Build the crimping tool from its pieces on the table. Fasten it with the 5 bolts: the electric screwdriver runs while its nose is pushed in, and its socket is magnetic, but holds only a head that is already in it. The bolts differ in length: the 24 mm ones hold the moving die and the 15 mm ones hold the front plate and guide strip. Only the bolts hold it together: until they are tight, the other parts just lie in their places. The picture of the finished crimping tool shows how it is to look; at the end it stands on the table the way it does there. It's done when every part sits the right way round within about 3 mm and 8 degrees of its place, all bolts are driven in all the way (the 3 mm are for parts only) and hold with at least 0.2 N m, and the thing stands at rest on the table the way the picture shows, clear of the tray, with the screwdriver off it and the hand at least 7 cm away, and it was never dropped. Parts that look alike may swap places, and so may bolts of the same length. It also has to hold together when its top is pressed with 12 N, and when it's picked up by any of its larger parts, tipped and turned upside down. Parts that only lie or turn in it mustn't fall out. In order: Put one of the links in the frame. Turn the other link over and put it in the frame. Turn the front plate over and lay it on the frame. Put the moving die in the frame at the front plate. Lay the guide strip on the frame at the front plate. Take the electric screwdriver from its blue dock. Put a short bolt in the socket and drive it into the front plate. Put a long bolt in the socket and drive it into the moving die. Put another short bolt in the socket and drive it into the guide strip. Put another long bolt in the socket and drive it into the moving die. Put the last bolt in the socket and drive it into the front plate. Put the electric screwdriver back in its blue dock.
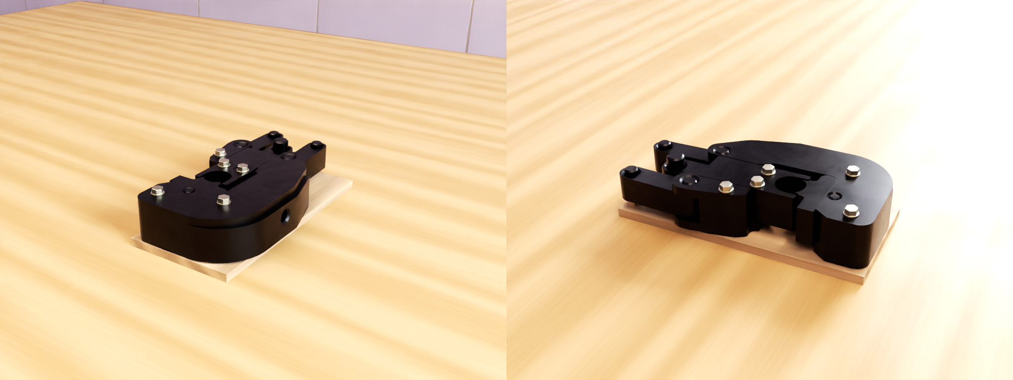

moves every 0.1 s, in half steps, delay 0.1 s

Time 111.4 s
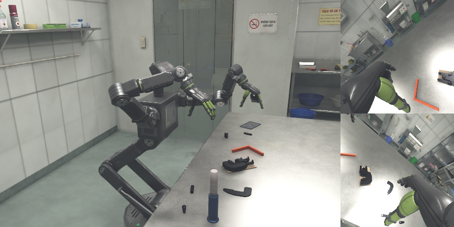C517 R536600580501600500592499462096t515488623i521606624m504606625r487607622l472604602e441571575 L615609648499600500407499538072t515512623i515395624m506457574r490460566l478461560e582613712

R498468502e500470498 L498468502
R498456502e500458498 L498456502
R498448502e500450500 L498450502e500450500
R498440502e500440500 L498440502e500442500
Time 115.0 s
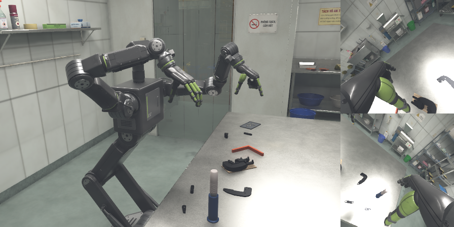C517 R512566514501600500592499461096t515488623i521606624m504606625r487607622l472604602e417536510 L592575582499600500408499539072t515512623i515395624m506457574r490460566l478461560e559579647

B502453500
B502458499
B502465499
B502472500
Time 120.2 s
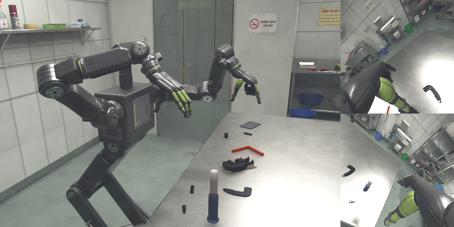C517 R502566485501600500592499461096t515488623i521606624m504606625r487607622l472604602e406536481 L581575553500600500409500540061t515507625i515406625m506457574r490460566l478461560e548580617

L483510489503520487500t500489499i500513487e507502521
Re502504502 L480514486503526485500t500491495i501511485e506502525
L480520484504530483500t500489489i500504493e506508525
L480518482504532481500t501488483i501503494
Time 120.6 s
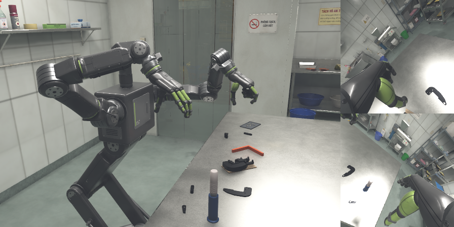C517 R502566485501600500592499461096t515488623i521606624m504606625r487607622l472604602e406536481 L578579550510599502416507554040t515494622i516421611m506457574r490460566l478461560e549580621

L478514482504532481500t500492490i499499500
L478518484504532483500t499494502i501508495m500500499r500500499l501500499
L480520484504532483500t500487502i502515494m500500497r500500497l501500497
L480518484504530481500t501480499i503520491
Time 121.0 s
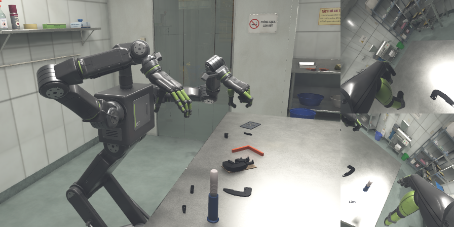C517 R502566485501600500592499461096t515488623i521606624m504606625r487607622l472604602e406537481 L574583545526596501436517575024t515481614i517428606m506457573r490460565l479461559e550585625

L478518482504530481500t501503494i499494501m500500501r500500501l500500501
L478520482504532483500l500500502
L477524487505534485500t500513497
L475528491504534489500t499505498i499495501
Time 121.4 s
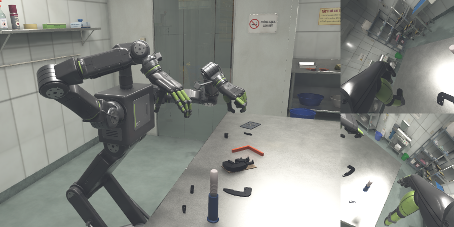C517 R502566485501600500592499461096t515488623i521606624m504606625r487607622l472604602e406537481 L570588541539592497458521588028t517483608i516424607m506457574r490460566l479461559e551590627

L474534495505534493500e501524524
L473538500507536496500
L472540504508536500500
L473546506507536505500
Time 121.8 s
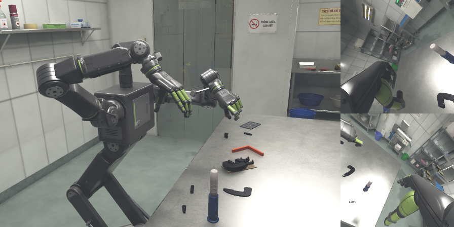C517 R502566486501600500592499461096t515488623i521606624m504606625r487607622l472604602e406536481 L564596540541591491483517597029t516484607i516423607m506457574r490460566l479461559e551595632

L473544508507536505500
L471544508509536504500
L474544510509536504500
L473544508509536504500
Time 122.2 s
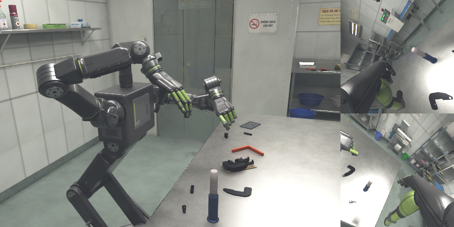C517 R502566486501600500592499461096t515488623i521606624m504606625r487607622l472604602e406536481 L559605541536593487506511599029t516484607i516423607m506457574r490460566l479461559e550600635

L473544508509536504500
L471544507507536505500
L471542507507534505500
L473544506509534504500
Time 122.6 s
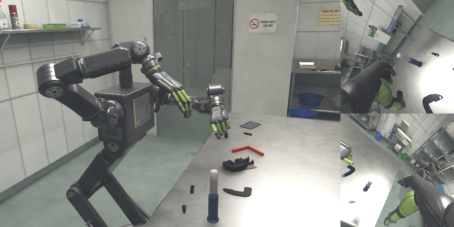C517 R502566485501600500592499461096t515488623i521606624m504606625r487607622l472604602e406536481 L553615542529594484533506594029t516484607i516423607m506457574r490460566l479461559e549605637

L472544504509536504500
L470546505509536504500
L470544505509536504500
L470544505509536504500
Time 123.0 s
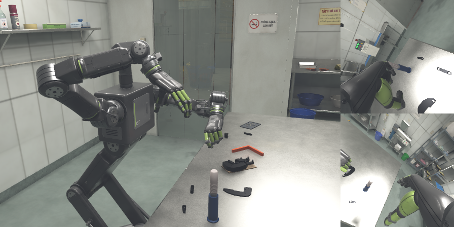C517 R502566485501600500592499461096t515488623i521606624m504606625r487607622l472604602e406536481 L546626542521596484559500581029t516484607i516423607m506457574r490460566l479461559e547610635

L470544505509536504500
L470544505509536504500
L472544504509536504500
L475546506509534502500
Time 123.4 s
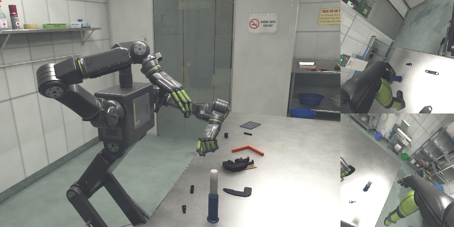C517 R502566485501600500592499461096t515488623i521606624m504606625r487607622l472604602e406536481 L539637543514598486579497561029t516484607i516423607m506457574r490460566l479461559e546614631

L475544506509534502500
L473544506509536504500
L470544505509536504500
L470544505509534504500
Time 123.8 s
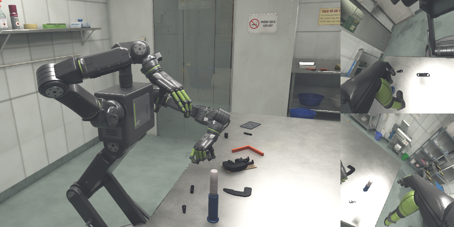C517 R502566485501600500592499461096t515488623i521606624m504606625r487607622l472604602e406536481 L533647544508599489592496538029t516484607i516423607m506457574r490460566l479461559e544617626

L472544504509534504500
L473544506509536504500
L473544506509536502500
L470544505509536502500
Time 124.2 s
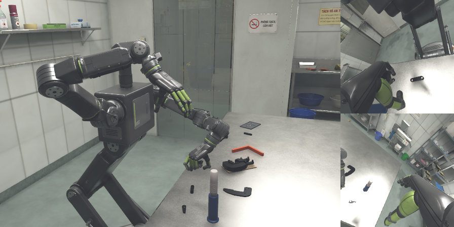C517 R502566485501600500592499461096t515488623i521606624m504606625r487607622l472604602e406536481 L527657544503600495599497512029t516484607i516423607m506457574r490460566l479461559e541619619

L472540504509534502500
L476536503507530503500
L482528502505522503500e492496473
L488518503504516501500
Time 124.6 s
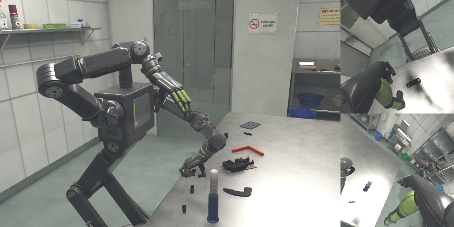C517 R502566485501600500592499461096t515488623i521606624m504606625r487607622l472604602e406536481 L522665545500600499599500490029t516484607i516423607m506457574r490460566l479461559e538620612

L497506503
L498500502500502500500
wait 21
L498500502t501493499i501508500
L501510504t500497500i500501500
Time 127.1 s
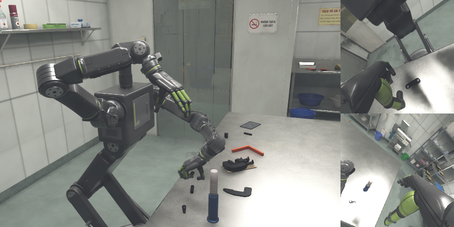C517 R502566485501600500592499461096t515488623i521606624m504606625r487607622l472604602e406536481 L522666545500600500599500486029t516484607i516423607m506457574r490460566l479461559e537620610

L501518504t500497499i500503499m500500498r500500498l500500498
L499520506t500498499i500502499m500500497r500500497
L499520506m500500497l501500497
L499522506t501498500m500500497r500500497
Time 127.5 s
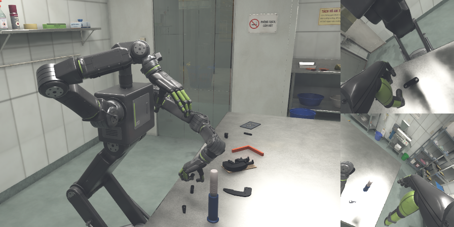C517 R502566485501600500592499461096t515488623i521606624m504606625r487607622l472604602e406536481 L522670545500600501599500486022t516479606i517428607m506457572r490460564l479461558e537622611

L499520506t501498500i500502500m500500497r500500497l501500498
L499520506t501498500i500502500m500500497l500499498
L501520504t500498500m500500497r500499498
L498520502t500498500i500502500m500499498l500499499
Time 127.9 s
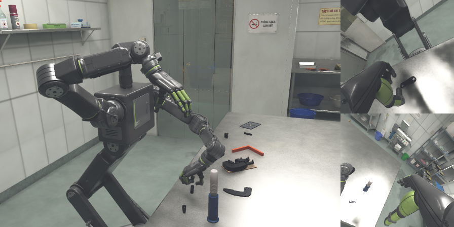C517 R502566485501600500592499461096t515488623i521606624m504606625r487607622l472604602e406536481 L522675546500600500599500486018t517477606i517430607m506457569r490460561l479461555e536623612

L498520502t500498500i500502500l500499499
L499522504t500498500r499499499
L499522504t500498500i500502500
L498520502
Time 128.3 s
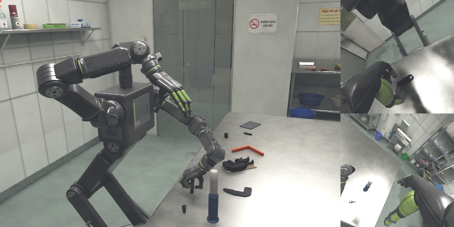C517 R502566485501600500592499461096t515488623i521606624m504606625r487607622l472604602e406536481 L522680546500600500599500486015t517474606i517432607m506456567r490459560l479459554e535625611

L498516502t500498500i500502500e500500498
L498508502
Lt501498500i500502500
Lt501501500i500499501m500500506r500500504l500501504
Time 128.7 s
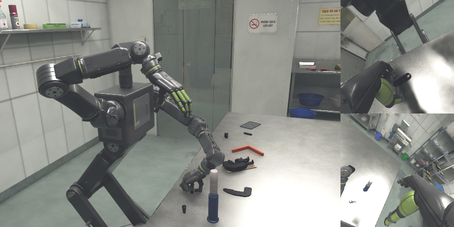C517 R502566485501600500592499461096t515488623i521606624m504606625r487607622l472604602e406536481 L522684547500600500599500486012t517472606i518434607m506456567r490459559l478459554e534626611

hold
Lm500500506r500500504
Lm500501503r500500502l500500502
L500500502r500500502
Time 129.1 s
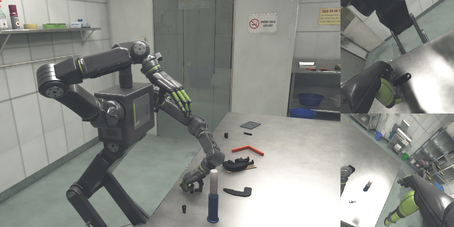C517 R502566485501600500592499461096t515488623i521606624m504606625r487607622l472604602e406536481 L522684547500600500599500486013t518473606i518433607m506456573r490459563l478460558e534626611

L500502502
L498504502l501501501
L498504502r500501501
L498504502
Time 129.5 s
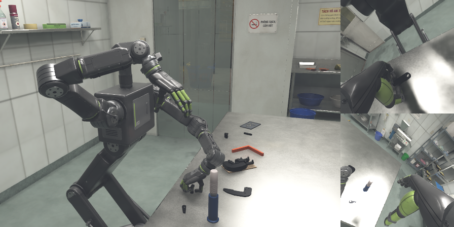C517 R502566485501600500592499461096t515488623i521606624m504606625r487607622l472604602e406536481 L522684546500600500599500487013t518473606i518433607m506457574r490459565l478460559e534626611

Lt500498501i500501501
Lt500496501i500504501
L501504504
Lt500496500i500504501
Lt500496500i500504501
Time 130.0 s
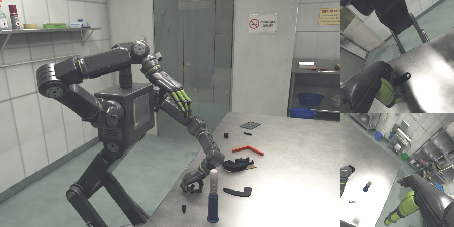C517 R502566486501600500592499461096t515488623i521606624m504606625r487607622l472604602e406536481 L522684546500600500599500486010t517471607i518436607m506457574r490460566l479461559e534626611

L499504504i500505501
L501502504t500502500
Li501505500
L503504503i501505500
